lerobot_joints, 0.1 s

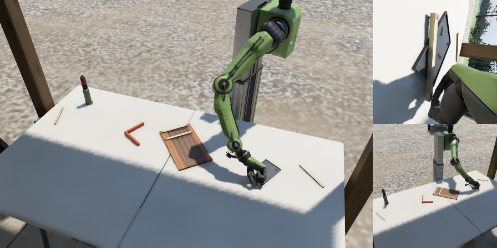R joints -34 55 65 23 -19, 311 -603 21, 56 -60 -58, 63 76 -18, 0, tips 18 39 106, 19 52 108, 6 43 69, -10 41 60. Torso joints 762. Base. Camera 607 -1543 1197, -46 60 -65, 80 60 -1
{"j1.pos": -33.8, "j2.pos": 55.5, "j3.pos": 65.2, "j4.pos": 23.3, "j5.pos": -19.4, "grip.pos": 0, "thumb_x.pos": 18.0, "thumb_y.pos": 39.2, "thumb_z.pos": 106.1, "index_x.pos": 19.0, "index_y.pos": 51.9, "index_z.pos": 108.0, "middle_x.pos": 6.1, "middle_y.pos": 43.3, "middle_z.pos": 68.6, "ring_x.pos": -10.1, "ring_y.pos": 41.1, "ring_z.pos": 60.3, "t1.pos": 762.3, "forward.pos": 0.0, "left.pos": 0.0, "turn_left.pos": 0.0}

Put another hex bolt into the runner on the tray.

{"j1.pos": -33.8, "j2.pos": 55.4, "j3.pos": 65.1, "j4.pos": 23.4, "j5.pos": -19.4, "grip.pos": 0, "thumb_x.pos": 18.5, "thumb_y.pos": 41.4, "thumb_z.pos": 104.5, "index_x.pos": 19.7, "index_y.pos": 49.8, "index_z.pos": 106.7, "middle_x.pos": 6.0, "middle_y.pos": 43.4, "middle_z.pos": 68.9, "ring_x.pos": -10.1, "ring_y.pos": 41.1, "ring_z.pos": 60.7, "t1.pos": 762.3, "forward.pos": 0.0, "left.pos": 0.0, "turn_left.pos": 0.0}
